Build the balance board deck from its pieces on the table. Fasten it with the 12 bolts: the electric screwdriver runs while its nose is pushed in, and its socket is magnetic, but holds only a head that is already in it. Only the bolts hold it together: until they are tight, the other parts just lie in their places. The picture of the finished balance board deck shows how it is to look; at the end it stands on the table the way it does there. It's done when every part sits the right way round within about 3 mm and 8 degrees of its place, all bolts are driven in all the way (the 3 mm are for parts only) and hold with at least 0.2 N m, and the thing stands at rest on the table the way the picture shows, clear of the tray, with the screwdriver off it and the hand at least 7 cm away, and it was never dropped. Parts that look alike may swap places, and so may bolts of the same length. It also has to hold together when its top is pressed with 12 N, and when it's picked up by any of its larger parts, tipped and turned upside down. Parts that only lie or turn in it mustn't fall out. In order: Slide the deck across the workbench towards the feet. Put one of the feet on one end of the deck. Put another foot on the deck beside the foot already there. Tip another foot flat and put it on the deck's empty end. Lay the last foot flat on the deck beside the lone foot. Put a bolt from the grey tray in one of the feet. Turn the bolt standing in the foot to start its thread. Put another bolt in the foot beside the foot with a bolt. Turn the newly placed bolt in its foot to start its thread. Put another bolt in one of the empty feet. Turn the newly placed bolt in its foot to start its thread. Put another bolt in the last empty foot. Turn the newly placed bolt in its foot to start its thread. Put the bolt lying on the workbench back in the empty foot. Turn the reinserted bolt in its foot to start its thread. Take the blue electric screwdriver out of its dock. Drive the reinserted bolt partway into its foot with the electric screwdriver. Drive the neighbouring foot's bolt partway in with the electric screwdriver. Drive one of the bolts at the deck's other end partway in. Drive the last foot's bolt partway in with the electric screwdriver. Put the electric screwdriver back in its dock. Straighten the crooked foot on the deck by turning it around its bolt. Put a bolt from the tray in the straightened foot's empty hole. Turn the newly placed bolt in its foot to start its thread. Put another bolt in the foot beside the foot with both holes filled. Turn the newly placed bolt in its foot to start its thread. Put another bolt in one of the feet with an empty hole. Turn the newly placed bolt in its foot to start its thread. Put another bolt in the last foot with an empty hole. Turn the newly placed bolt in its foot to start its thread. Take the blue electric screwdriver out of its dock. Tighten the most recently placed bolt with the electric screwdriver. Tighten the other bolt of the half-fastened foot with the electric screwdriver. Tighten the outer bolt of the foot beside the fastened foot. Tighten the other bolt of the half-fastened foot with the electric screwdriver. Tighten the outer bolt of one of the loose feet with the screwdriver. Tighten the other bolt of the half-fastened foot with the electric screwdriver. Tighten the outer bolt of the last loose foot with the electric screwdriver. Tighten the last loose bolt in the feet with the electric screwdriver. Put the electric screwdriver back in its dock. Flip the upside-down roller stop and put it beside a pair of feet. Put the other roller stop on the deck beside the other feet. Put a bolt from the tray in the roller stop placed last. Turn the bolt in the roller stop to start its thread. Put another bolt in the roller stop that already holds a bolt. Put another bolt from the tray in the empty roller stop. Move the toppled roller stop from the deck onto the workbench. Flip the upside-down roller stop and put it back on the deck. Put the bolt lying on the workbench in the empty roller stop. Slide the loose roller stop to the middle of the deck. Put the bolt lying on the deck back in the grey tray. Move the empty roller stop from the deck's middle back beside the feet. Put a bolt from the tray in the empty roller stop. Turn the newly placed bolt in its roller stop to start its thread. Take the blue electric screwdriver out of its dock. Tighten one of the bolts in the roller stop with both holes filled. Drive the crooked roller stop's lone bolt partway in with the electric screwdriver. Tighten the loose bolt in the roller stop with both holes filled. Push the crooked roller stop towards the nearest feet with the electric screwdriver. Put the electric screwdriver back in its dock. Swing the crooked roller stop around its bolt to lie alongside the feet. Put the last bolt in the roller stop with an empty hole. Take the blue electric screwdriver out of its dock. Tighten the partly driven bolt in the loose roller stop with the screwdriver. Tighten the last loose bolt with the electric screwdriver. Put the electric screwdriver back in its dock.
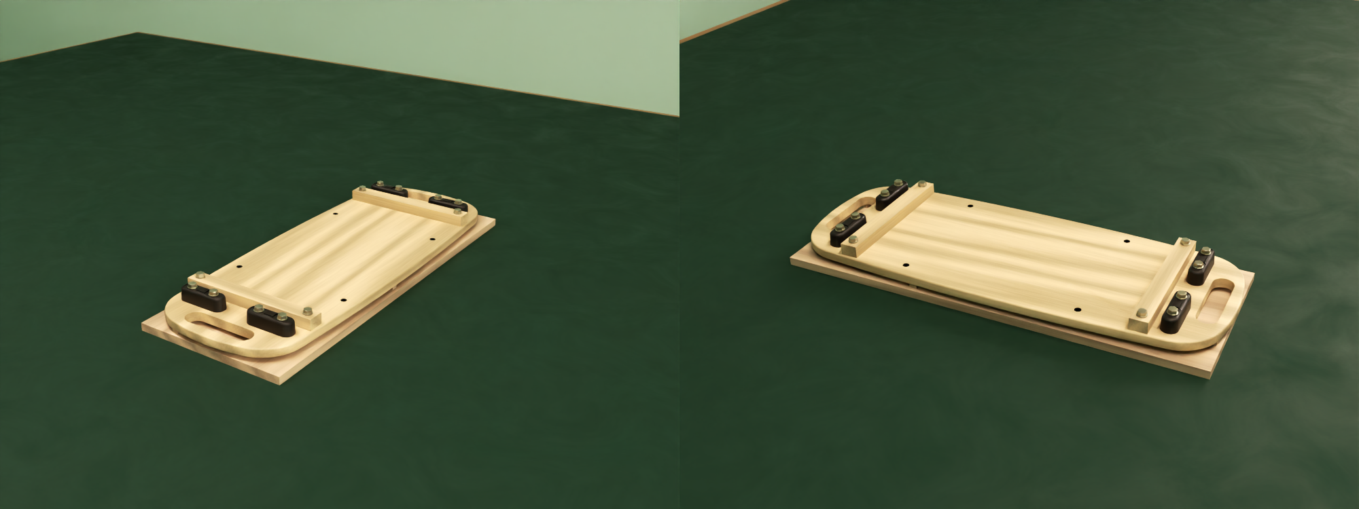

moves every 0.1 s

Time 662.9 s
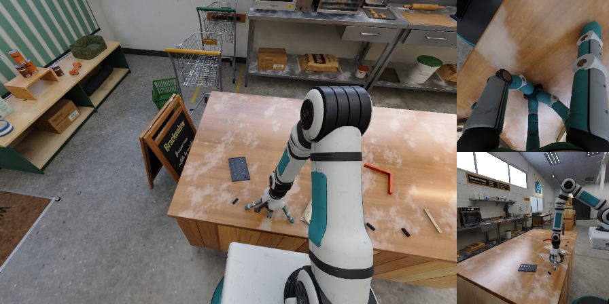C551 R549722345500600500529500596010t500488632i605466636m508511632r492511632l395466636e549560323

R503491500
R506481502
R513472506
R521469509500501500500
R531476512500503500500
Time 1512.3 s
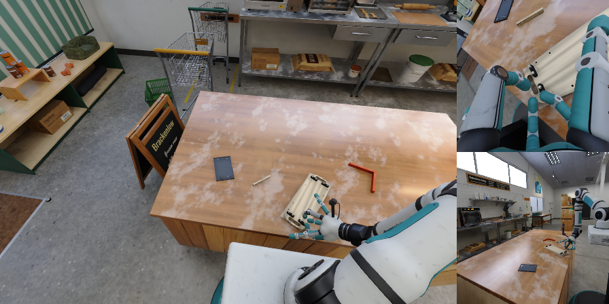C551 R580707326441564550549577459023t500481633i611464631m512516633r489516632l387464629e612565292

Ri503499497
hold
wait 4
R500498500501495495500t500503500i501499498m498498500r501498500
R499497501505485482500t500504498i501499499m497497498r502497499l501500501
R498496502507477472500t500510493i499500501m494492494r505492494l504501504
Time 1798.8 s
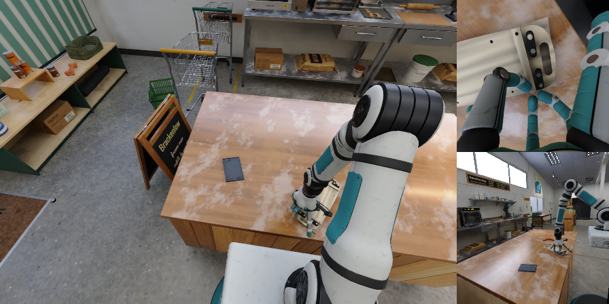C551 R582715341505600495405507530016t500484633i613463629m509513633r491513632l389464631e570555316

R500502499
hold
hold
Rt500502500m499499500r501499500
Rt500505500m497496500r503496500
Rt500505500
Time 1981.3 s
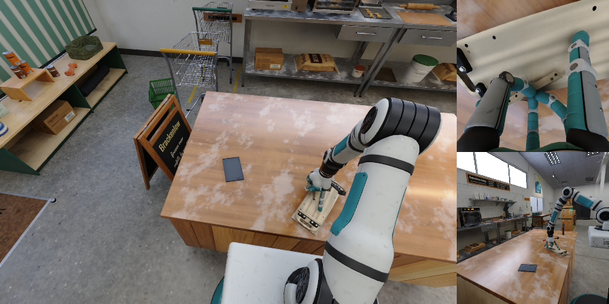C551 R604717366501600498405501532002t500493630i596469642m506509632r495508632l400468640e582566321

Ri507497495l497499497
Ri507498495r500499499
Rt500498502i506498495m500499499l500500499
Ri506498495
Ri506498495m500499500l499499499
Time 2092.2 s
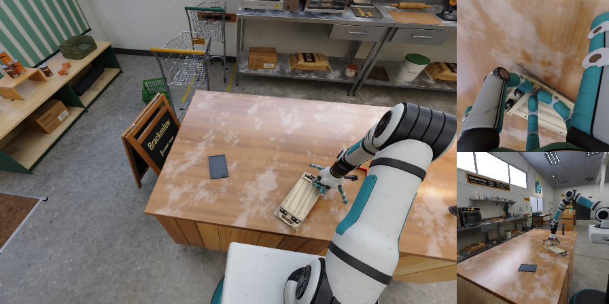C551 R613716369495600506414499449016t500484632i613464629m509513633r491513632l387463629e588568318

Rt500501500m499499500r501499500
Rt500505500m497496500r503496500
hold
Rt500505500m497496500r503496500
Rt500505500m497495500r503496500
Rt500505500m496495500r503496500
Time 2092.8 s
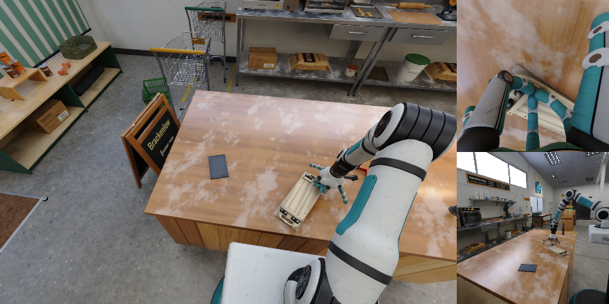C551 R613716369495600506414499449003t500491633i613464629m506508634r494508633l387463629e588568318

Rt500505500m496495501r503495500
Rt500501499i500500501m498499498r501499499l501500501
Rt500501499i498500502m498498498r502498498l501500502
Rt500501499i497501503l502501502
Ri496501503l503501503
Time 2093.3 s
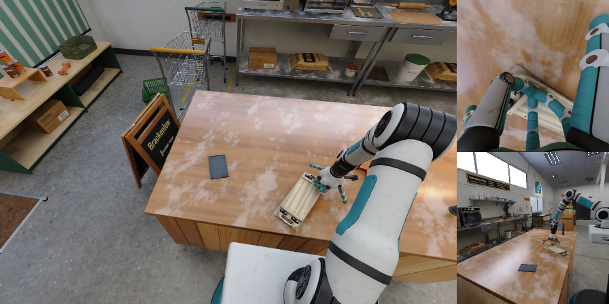C551 R613716369495600506414499449000t500493632i611464631m504506633r495506633l389464630e588568318

Rl503501503
R500500499
Ri500500501
hold
R501499499
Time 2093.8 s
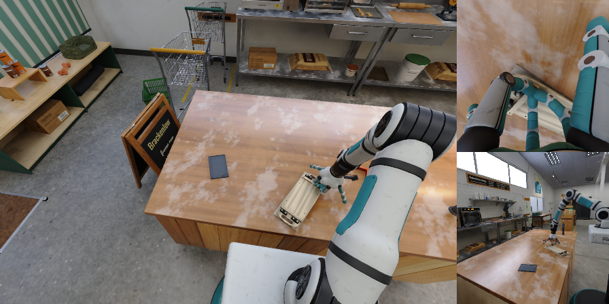C551 R613716369495600506414499449000t500493632i609465633m504505633r495506633l391465633e588568318

R501500498500501500500l500500499
R501500498499516501500
R501500498498537502500i501500499l501500500
R500501499498550503500
R500500499497553503500
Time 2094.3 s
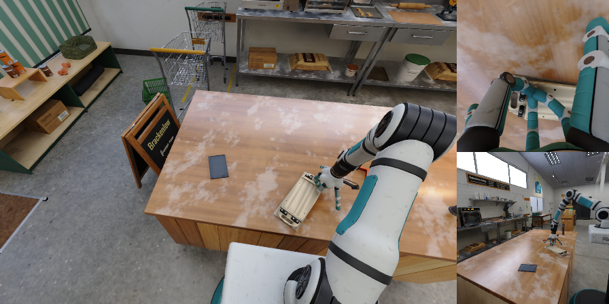C551 R614716369495600507400495493000t500493632i609465633m504505633r495506632l392465633e589568318

R500500499497553503500i499500501
R500500499497553503500
R500501499497553503500
R500500499497553503500i501500499
R500501500498553503500
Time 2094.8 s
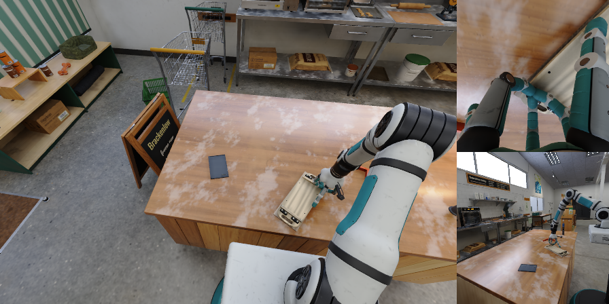C551 R614716369495600506448493585000t500493633i608465633m505504633r495507633l392465633e589568318

R499500499498553503500
R499500499497554504500
R500500499497554504500
R501500500497553503500
R500500499498553503500
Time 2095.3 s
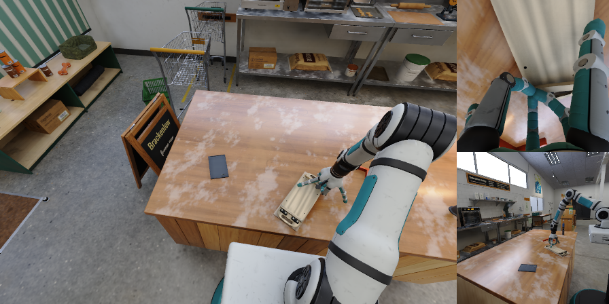C551 R614716369495600506544497590000t500493633i608465634m505504633r495507633l392465633e589568318

R499500499498553503500
R500500499497553503500
R500500499497553504500
R500499499498553504500
R500499499498553503500
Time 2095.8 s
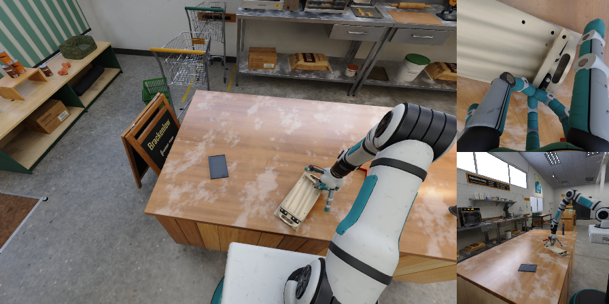C551 R614716369494600506599505511000t500493633i608465634m505504633r495507633l392465633e589568318

R499499499497553503500
R499500500497553503500
R500500500498554503500
R501500500498554503500
R501499499498553503500
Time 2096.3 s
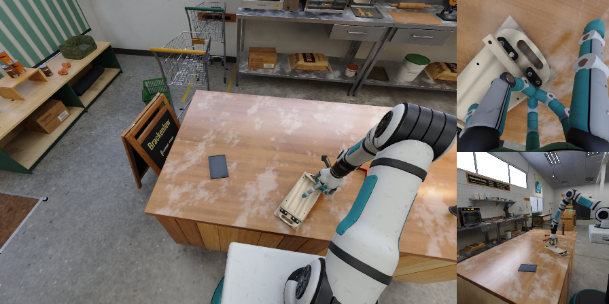C551 R614716369495600506562508422000t500493633i608465634m505505633r494507633l392465633e589568318

R500499499497553503500
R500500499497553503500
R500499500497553503500
R500499500498553503500i504498497
R500499500499537502500t500499500m499501500r501500499l499500500
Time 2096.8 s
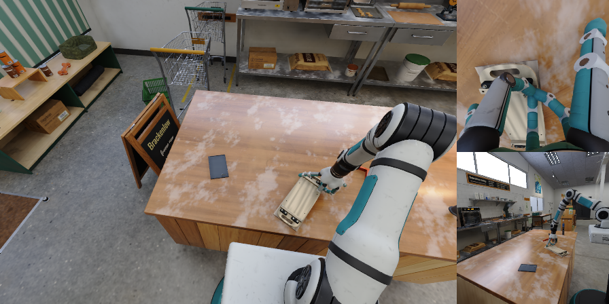C551 R614716369495600507471505404000t500493632i609465633m505504633r494507633l392465633e589568318

R499498499499515501500t500494500i504499496m503506500r498504499l498499499
R499497499500489499500t500489500i503499497m506510499r495508499l496499497
R500497499502466498500t500489501m506510500l497499497
R500496499503453497500t500493500
R501493499503450497500t500497500
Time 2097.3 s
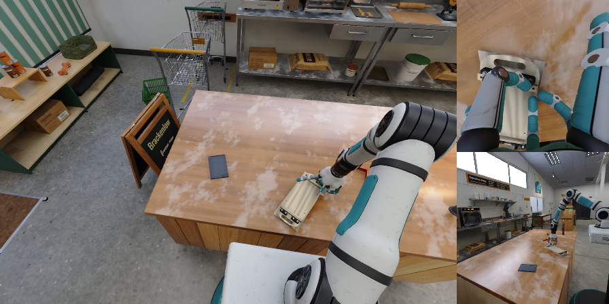C551 R614715369495600507516507402020t500481633i612464630m511515633r490514632l388463630e588567317

R500492499503449497500i501500499l499500499
R500492499502449497500r499501500
R499492499502449497500t500497500m502503500r498503500
R498492500502449497500
R498493501502449497500
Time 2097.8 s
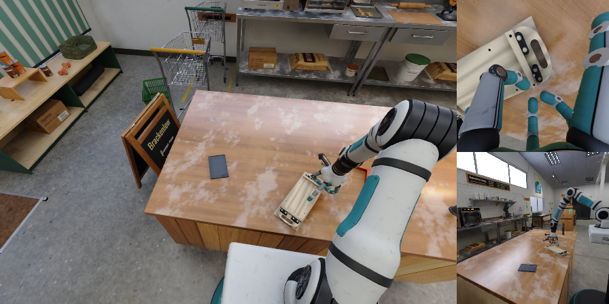C551 R613711369495600506590507457026t500479632i613464629m512517633r488517632l387464629e587564316

R497495502502449497500r499501500
R497496503502449497500
R497496504502449497500
R496496504501449497500
R496496503501449497500
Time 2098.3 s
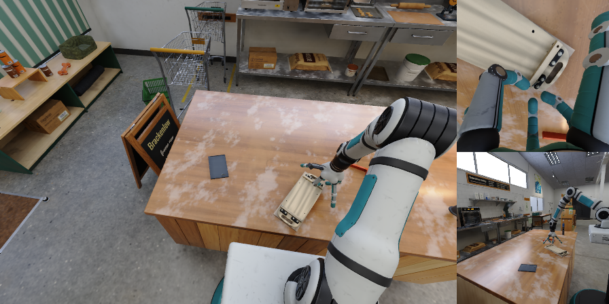C551 R612709371496600504587501549027t500478632i613464629m513518633r487517632l387464629e585563316

R497495502501449497500
R498495502501449497500
R497495503501449498500
R496495504501449498500
R497495503500449498500
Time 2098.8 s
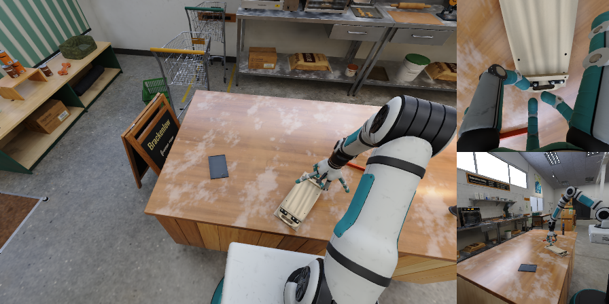C551 R610707373498600503509497600027t500478632i613464629m513518633r487517632l387464629e583563317

R497495503500449498500
R497495503500449498500
R497496504500449498500
R497496504500449499500
R496495503500449499500
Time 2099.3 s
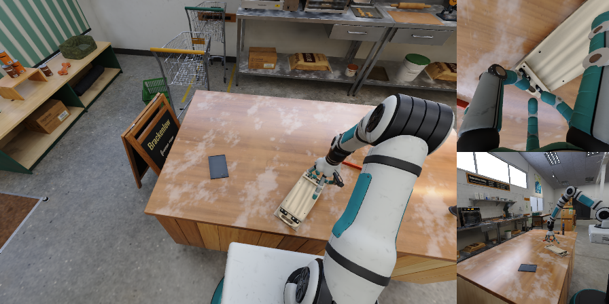C551 R609705375499600501424499565027t500478632i613464629m513518633r487517632l387464629e581562317

R497495502500453499500
R498496502500458499500
R498498502500468499500
R498498501500480499500
R499498500500490500500
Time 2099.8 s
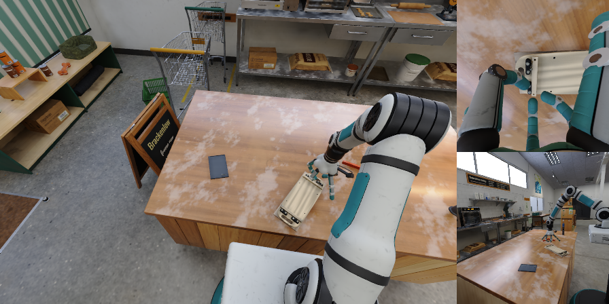C551 R607703376500600500401500510027t500478632i613464629m513518633r487517632l387464629e580562318

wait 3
R500500499500500500500
hold
R500499499
hold
hold
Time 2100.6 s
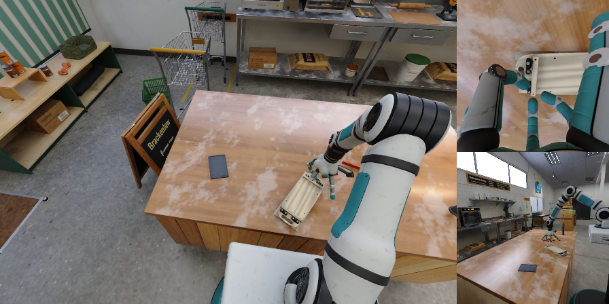C551 R607703376500600500400500509027t500478632i613464629m513518633r487517632l387464629e580562318

hold
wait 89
R500501499500495500500
R498505499500479500500
R497509500500465500500
R496511500500459500500
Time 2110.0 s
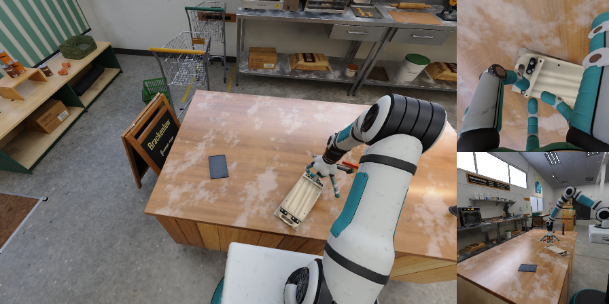C551 R607706377500600500404500473027t500478632i613464629m513518633r487517632l387464629e580563319

R496512499500459500500
R496513498500462500500
R497513499501469500500
R498515499501483500500
R499516499
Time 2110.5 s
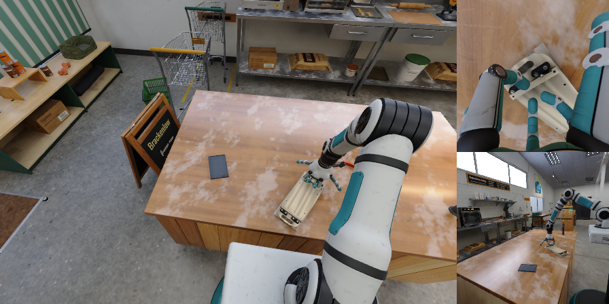C551 R605714376500600500430500428028t500478632i613464629m513518633r487517632l387464629e581568322

R500513499
R500510499
hold
R500501498t500502500m499498500r501498500
Rt500505500m497496500r503496500
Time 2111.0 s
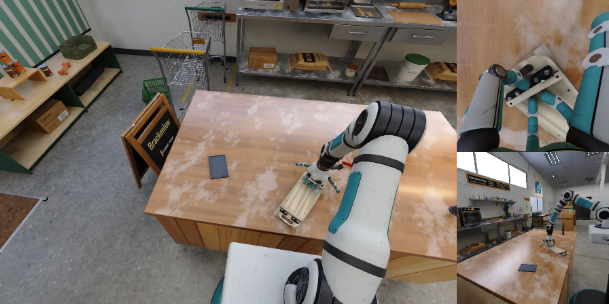C551 R605718376500600500430500429026t500479632i613464629m513517633r488517632l387464629e581571324

R501499499m497496500
Rt500505500m497496500r503496500
Rt500505500m497495500r503496500
Rt500505500m497496500r503496500
Rt500505500m497495499r503496500
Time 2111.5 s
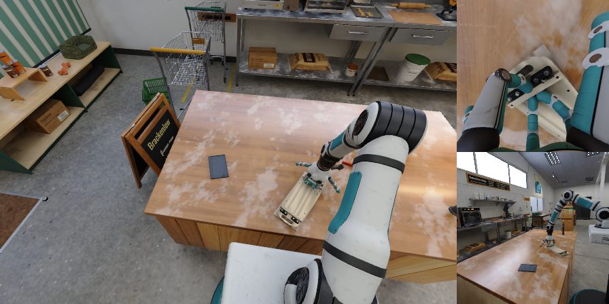C551 R605718376500600500430500429011t500487633i613464629m508511633r492512633l387464629e581571324

Rt500501499i499500501m499499499r501499499
Rt500504497i497501503m498496497r502497497l503501503
Rt500505496i494502505m497496496r502496496l506502505
Ri494502505m498496497r502496498
Ri494502505m498496497r502496498l506502505
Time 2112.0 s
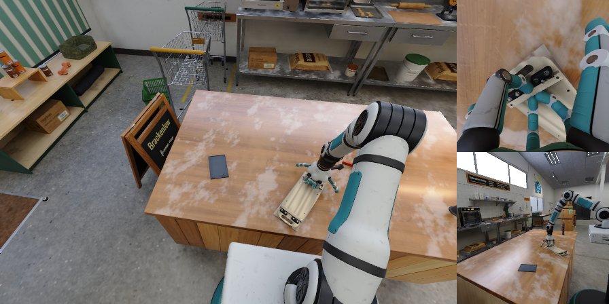C551 R605718376500600500430500429009t500487633i607465634m507511632r493511632l393465633e581571324

Ri494502505l506502505
Ri494502505l506502505
Ri494502504l506502504
Ri494502504l506502504
Ri493502504l507502504
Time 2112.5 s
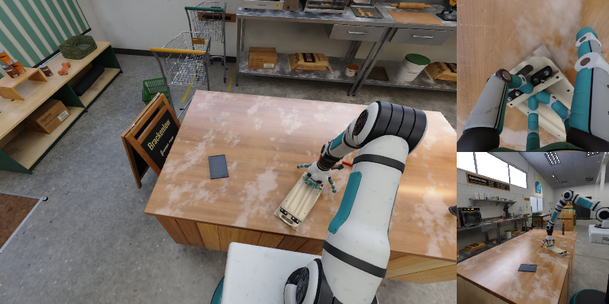C551 R605718376500600500430500429008t500488632i599468640m507510632r494510632l401468640e581571324

Ri493502504l507502504
Ri493502504m499496498l507502504
Ri494502503m498496498l506502503
Ri495501502l505502502
hold
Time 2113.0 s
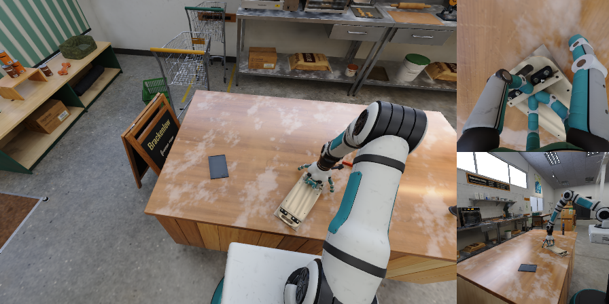C551 R605718376500600501430501429008t500488632i590471645m506510632r494510632l410471645e581571324

hold
R499500499
R499499498
R498499495
R496499493
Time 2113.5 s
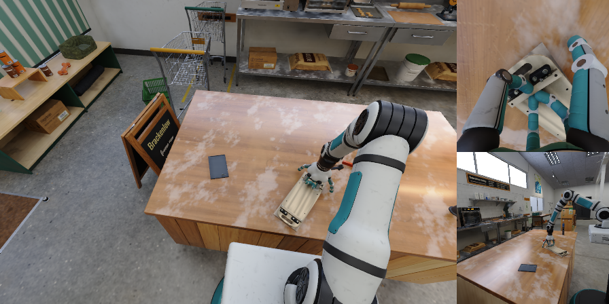C551 R604718375500600501430501429007t500488632i589471645m506509632r494510632l411471645e581570323

R494499492
R493500492
R493501491
R493500491t500501500
R490500487499499500500
